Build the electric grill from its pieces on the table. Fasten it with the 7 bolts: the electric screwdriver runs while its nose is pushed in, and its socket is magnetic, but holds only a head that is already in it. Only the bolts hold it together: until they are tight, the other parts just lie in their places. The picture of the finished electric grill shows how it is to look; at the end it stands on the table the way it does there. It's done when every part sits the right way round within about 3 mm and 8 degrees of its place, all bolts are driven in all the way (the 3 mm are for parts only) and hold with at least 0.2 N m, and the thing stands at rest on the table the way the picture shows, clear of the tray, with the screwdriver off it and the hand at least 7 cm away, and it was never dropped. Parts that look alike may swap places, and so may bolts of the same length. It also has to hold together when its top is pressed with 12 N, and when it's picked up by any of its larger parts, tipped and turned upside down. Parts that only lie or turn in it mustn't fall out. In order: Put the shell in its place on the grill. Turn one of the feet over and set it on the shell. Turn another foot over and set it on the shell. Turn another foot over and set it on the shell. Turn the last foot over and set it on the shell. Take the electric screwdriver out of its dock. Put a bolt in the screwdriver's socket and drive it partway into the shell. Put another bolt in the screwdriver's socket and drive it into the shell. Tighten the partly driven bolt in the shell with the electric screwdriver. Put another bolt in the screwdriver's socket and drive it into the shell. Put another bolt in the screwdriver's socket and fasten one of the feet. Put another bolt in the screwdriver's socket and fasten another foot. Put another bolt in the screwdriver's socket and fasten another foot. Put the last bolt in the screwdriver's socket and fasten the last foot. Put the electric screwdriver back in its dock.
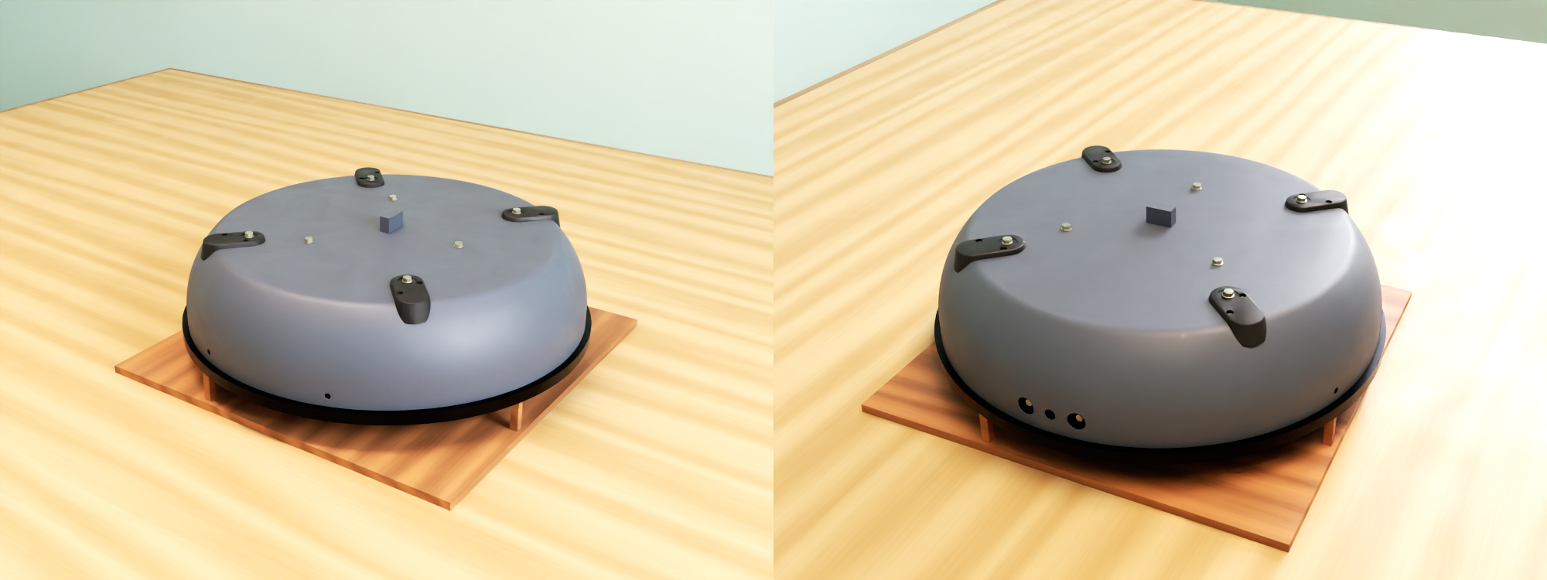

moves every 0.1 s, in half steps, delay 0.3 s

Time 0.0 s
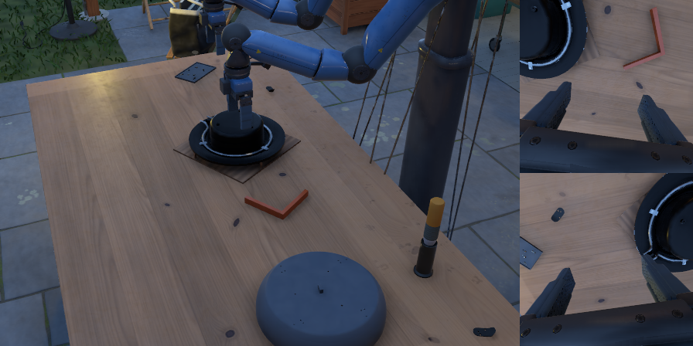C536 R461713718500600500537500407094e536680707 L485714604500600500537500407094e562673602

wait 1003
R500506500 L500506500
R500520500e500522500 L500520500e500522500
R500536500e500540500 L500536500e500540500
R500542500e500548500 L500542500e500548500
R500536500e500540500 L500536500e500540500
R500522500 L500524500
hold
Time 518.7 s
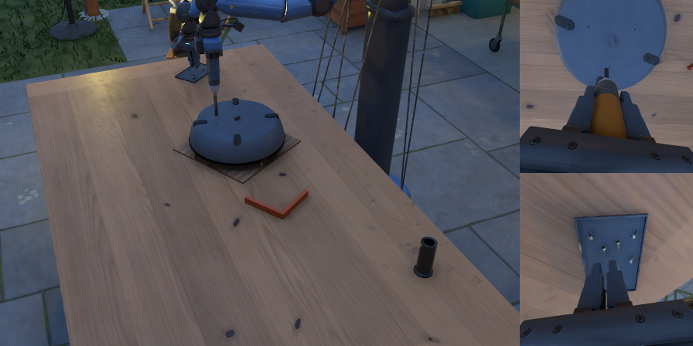C536 R434764789507598516408500538010e501669780 L464709657501600501524500403034e541657676

hold
hold
hold
hold
hold
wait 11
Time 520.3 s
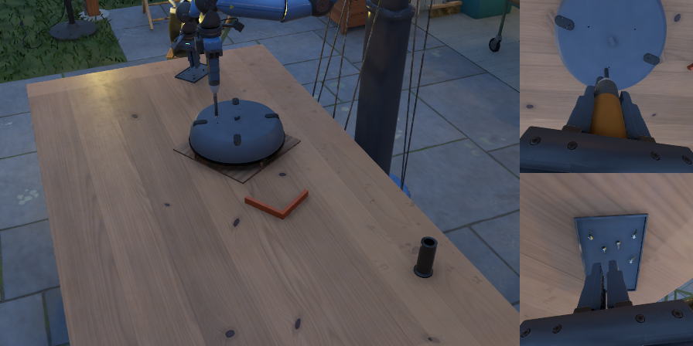C536 R434764789507598516408500538010e501669780 L464709657501600501524500403034e541657676

hold
hold
hold
hold
hold
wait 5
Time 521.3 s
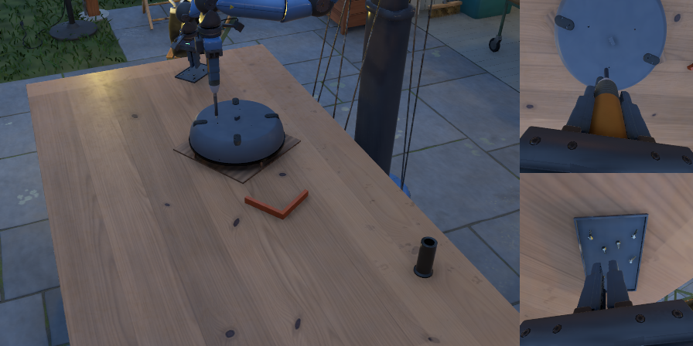C536 R434764789507598516408500538010e501669780 L464709657501600501524500403034e541657676

hold
hold
hold
hold
hold
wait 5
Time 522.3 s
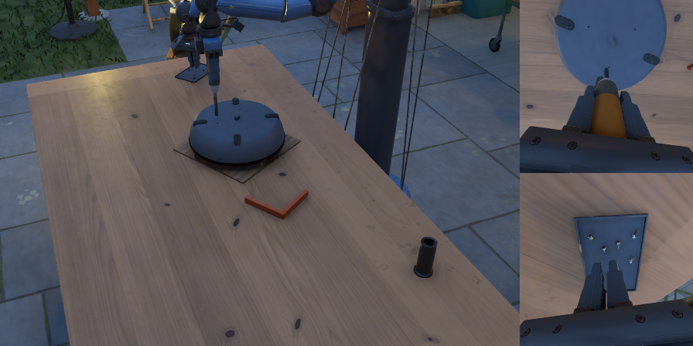C536 R434764789507598516408500538010e501669780 L464709657501600501524500403034e541657676

hold
hold
hold
hold
hold
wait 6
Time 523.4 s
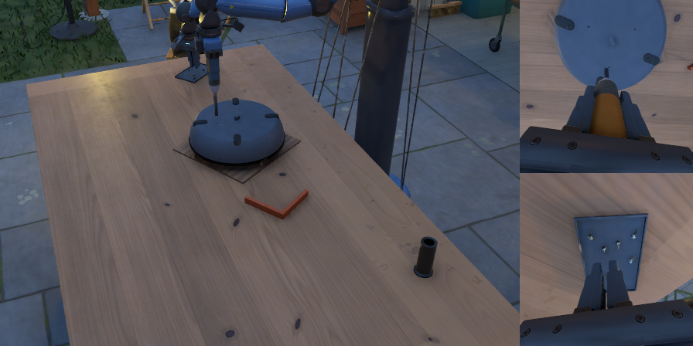C536 R434764789507598516408500538010e501669780 L464709657501600501524500403034e541657676

hold
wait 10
L501498499
L503502494
L504508490
L504510490
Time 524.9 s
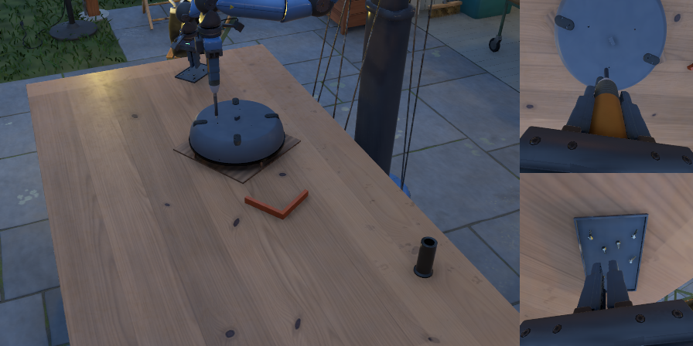C536 R434764789507598516408500538010e501669780 L464709657501600501524500403034e541657676

L503508494
L501506499
L501504501
L501502501
L500504503
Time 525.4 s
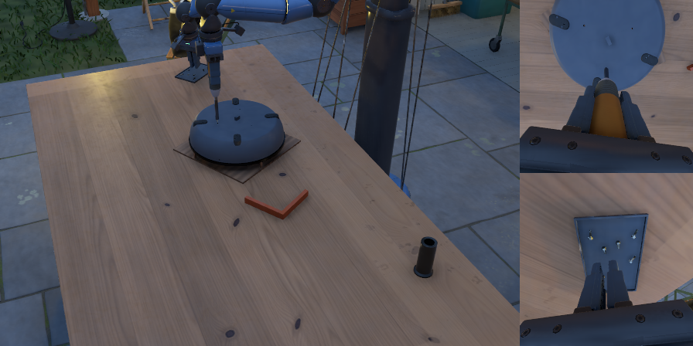C536 R434764789507598516408500538010e501669780 L464712655501600501524500403034e541658675

hold
hold
hold
hold
hold
